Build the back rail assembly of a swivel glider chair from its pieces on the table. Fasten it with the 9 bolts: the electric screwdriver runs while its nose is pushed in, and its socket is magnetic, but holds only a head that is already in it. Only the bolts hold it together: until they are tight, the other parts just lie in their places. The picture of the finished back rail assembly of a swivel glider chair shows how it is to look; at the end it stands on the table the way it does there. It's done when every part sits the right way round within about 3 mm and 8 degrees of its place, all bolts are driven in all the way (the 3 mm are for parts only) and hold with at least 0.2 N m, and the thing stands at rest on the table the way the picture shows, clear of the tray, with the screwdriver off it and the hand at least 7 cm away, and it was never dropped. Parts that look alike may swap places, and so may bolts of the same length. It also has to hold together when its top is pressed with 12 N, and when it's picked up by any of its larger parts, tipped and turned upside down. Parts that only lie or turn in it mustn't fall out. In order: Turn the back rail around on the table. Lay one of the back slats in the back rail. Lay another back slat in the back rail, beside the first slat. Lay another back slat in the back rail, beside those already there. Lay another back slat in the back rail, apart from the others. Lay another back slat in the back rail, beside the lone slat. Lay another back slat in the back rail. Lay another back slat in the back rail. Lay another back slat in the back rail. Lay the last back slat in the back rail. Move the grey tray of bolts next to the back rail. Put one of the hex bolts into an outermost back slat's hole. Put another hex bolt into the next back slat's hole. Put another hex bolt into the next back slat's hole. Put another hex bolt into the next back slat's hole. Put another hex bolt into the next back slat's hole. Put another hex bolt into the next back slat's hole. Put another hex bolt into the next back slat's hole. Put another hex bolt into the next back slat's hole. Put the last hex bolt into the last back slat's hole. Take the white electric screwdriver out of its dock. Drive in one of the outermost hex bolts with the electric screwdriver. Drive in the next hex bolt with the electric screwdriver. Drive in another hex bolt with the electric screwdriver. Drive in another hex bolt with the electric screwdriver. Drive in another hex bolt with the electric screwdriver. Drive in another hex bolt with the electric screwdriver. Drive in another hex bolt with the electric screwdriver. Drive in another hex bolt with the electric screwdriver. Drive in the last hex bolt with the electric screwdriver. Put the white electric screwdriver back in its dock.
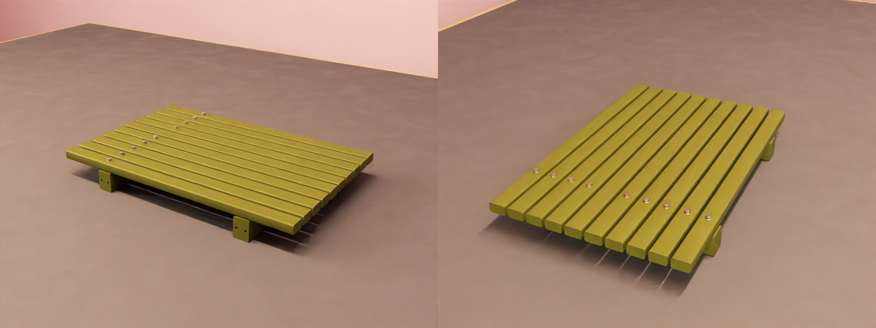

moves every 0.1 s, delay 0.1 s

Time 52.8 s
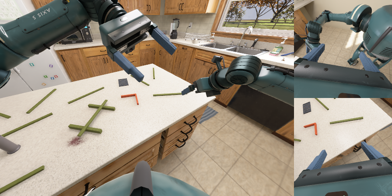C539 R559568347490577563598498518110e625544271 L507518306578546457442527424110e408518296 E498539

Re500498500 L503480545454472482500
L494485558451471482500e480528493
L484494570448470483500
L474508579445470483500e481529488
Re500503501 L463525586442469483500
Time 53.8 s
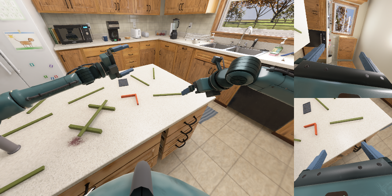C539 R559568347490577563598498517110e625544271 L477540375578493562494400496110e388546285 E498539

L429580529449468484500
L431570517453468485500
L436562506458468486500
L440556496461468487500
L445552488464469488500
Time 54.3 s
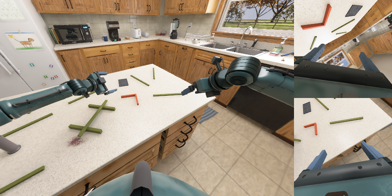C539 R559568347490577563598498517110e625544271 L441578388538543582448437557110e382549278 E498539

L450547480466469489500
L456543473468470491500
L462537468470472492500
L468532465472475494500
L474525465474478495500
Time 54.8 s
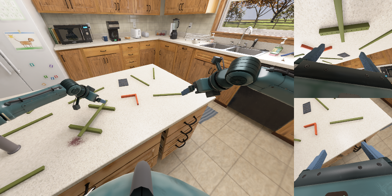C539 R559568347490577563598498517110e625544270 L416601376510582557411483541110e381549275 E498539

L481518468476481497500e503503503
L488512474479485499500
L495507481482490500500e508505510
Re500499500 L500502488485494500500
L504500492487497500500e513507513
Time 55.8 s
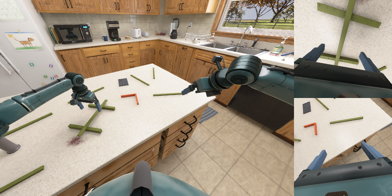C539 R559568347490577563598498517110e625543270 L412609360504600504402503517110e389553284 E498539

L503500499497501499500
L502500500
hold
hold
hold
hold
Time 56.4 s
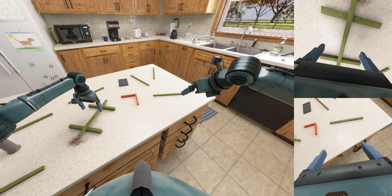C539 R559568347490577563598498517110e625543270 L413609360505600501402505518110e391554286 E498539

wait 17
L500501500500500500491
L500502500
L500504500500500500464
L499507500
L499510500500500501460
L499512499500500501460
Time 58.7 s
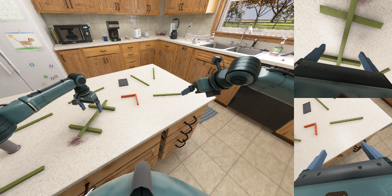C539 R559568347490577563598498517110e625543270 L413612360505600501402505518101e391555285 E498539

L500512499500500500460
L499511500500500500460
L500511500500500500461
L500512500
L500514500
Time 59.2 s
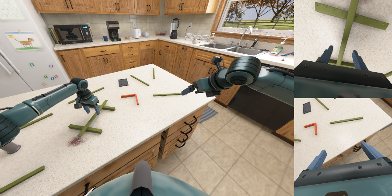C539 R559568347490577563598498517110e625543270 L413618359505600500402505518056e392558285 E498539

L500515500
L501515500
L501512500
L500508500
hold
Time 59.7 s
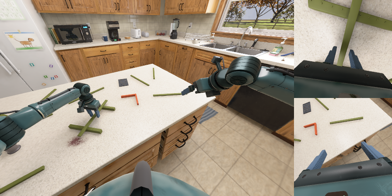C539 R559568347490577563598498517110e625543270 L413625359505600500402505518040e393561285 E498539

hold
L500500500500500500475
hold
hold
hold
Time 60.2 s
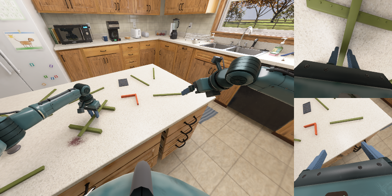C539 R559568347490577563598498517110e625543270 L413626359505600500402505518023e393561285 E498539

hold
hold
L499500500500500500491
L500500500500500500491
L500500500500500500491
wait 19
L499499500
L499497500
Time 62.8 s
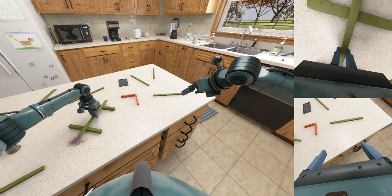C539 R559568347490577563598498517110e625543270 L413626359505600500402505518017e393561285 E498539

L500495500500501500500
L501493500500503500500
L501491499500506500500
L500491499501508500500
L501493498501511500500
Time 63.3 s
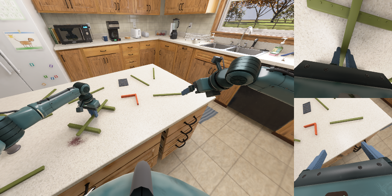C539 R559568347490577563598498517110e625543270 L413623359505600499403505523017e393560285 E498539

L501496497500514500500
L501498497500516500500
L501499496500517500500
L501499496501517500500
L501499496501518500500
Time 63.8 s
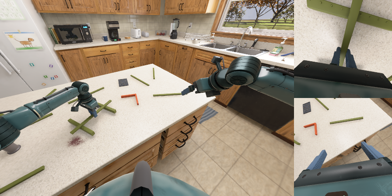C539 R559568347490577563598498517110e625543270 L414622357504600498412505548017e391559284 E498539

L500499496500518500500
L501499496500518500500
L500499496500517500500
L500500496500518500500
L500500496500518500500
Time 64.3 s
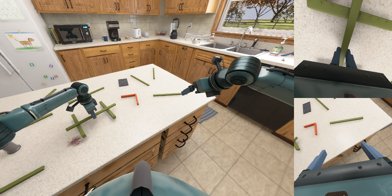C539 R559568347490577563598498517110e625543270 L415622355504600497433505574017e389559282 E498539

L501499497500517500500
L501499497501517500500
L500499497501518500500
L499499497500518499500
L500499497500518499500e497496499
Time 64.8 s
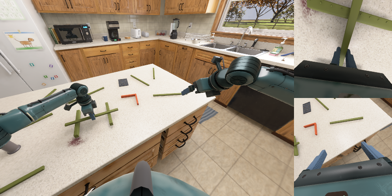C539 R559568347490577563598498517110e625543270 L415622352502600497462504592017e388559281 E498539

L500499497500518500500
L501499497500518500500
L501499497500517500500
L500499497500517500500
L500499497500518500500
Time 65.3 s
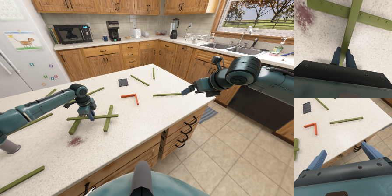C539 R559568347490577563598498517110e625543270 L416622350501600495495505600017e387558280 E498539

L501499497500518499500
L501499498500518499500
L500499498500518500500
L500499498500518500500
L501499498500517500500
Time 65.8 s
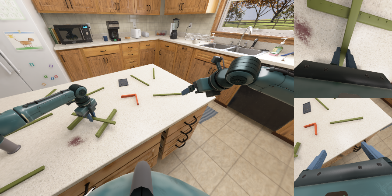C539 R559568347490577563598498517110e625543270 L416622348500600495529505596017e386558279 E498539

L501499499500517499500
L501499499500518499500
L501499498500518500500
L501499498500517500500e498496500
L501499498500517500500
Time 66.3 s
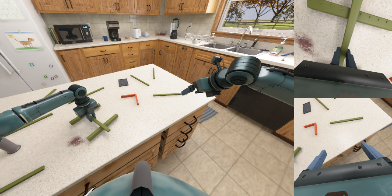C539 R559568347490577563598498517110e625543270 L416622346498600495559505581017e385557279 E498539

L501500499500517499500
L501501499500516499500
L501501499500514500500
L500502499500511500500
L500502499500508500500
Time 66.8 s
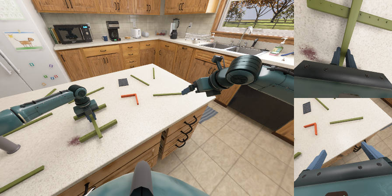C539 R559568347490577563598498517110e625543271 L416622345497600496581505559017e385556278 E498539

L500502499500504500500
L501502499500502500500
hold
L500500500
hold
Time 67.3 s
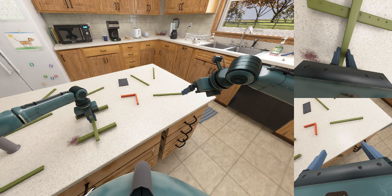C539 R559568347490577563598498517110e625543271 L416623345496600497585505552017e385557278 E498539

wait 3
L501500499
L501501499
L501502499
L500503500
L500503500
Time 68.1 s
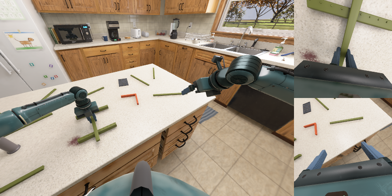C539 R559568347490577563598498517110e625543271 L416624345496600497585505552017e385557278 E498539

L501502500499500499500
L501502500
L500499500500500500500
hold
hold
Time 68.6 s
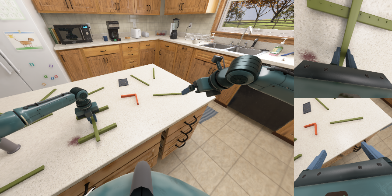C539 R559568347490577563598498517110e625543271 L416625345497600496585505552017e385557279 E498539

hold
hold
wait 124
L501499500500500500528
L501500500
hold
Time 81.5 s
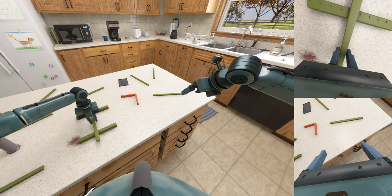C539 R559568347490577563598498517110e625543271 L417625345497600497585505552026e385557278 E498539

hold
hold
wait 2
L500497499
L500492499
L499484500
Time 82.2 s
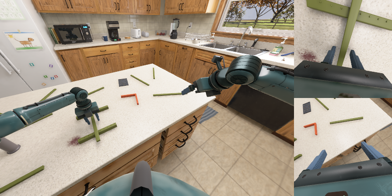C539 R559568347490577563598498517110e625543271 L417625345497600496585505552045e385557278 E498539

L499477500
L500471500501501500500
L502466500502502500500
L505463499506505501500
L508463497509509502500
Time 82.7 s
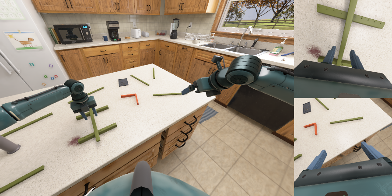C539 R559568347490577563598498517110e625543271 L417612345497600498586504551045e383553277 E498539

L512463497513513503500
L515463498516516504500
L517462498519518504500
L518461496519519504500
L518460495519519504500e489487484
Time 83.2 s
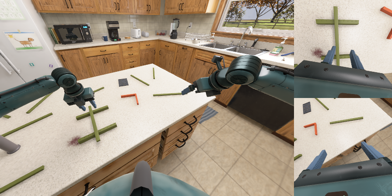C539 R559568347490577563598498518110e625543271 L423592343494596526596499528045e377547271 E498539

L519459495519519504500
L518463495518517504500
L515468496515515503500
L511477497511511502500
L508484498508508502500
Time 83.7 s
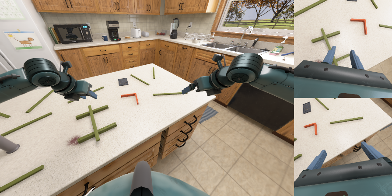C539 R559566347490577563598498517110e625543271 L432571340500582557600502496045e372541263 E498539

L505490499505504501500
hold
hold
hold
hold
hold
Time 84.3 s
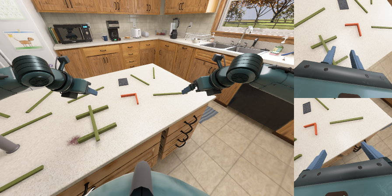C539 R559567347490577563598498517110e625543271 L434567340503577563599504489045e371540261 E498539

B500499502
B500496507
B500492514
B500488521
B500484527
B501480533
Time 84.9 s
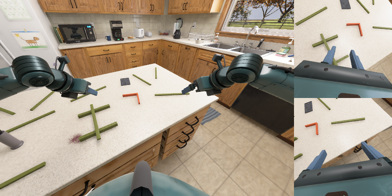C539 R559567347490577563598498517110e625543271 L434567340503577563599504489045e371540261 E498539

B501477538
B501475544
B501472549
B502470553
B502467556
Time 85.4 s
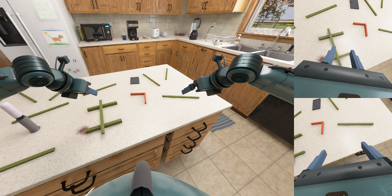C539 R559566347490577563598498517110e625543271 L434567340504577563599504489045e372540261 E498539

B502465559
B502464563
B502463565
B502462566
B502461567
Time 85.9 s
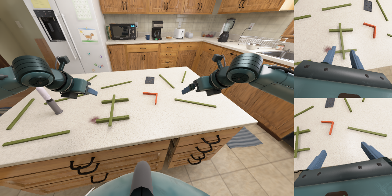C539 R559567347490577563598498517110e625543271 L434567340503577563599504489045e371540261 E498539

B502461567
B502461567
B503461566
B503462565
B502464562
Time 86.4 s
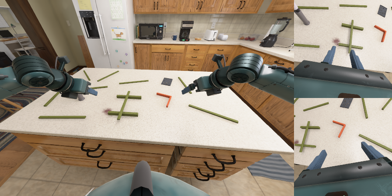C539 R559566347490577563598498517110e625543271 L434567340503577563599504489045e371540261 E498539

B502466560
B502468556
B501470552
B501472548
B501475543
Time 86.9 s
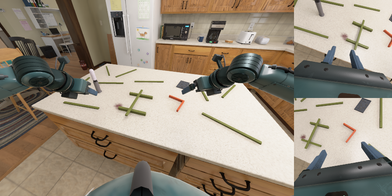C539 R559567347490577563598498517110e625543271 L434567340503577563599504489045e371540261 E498539

B501478538
B500481533
B500485527
B500489520
B500492513
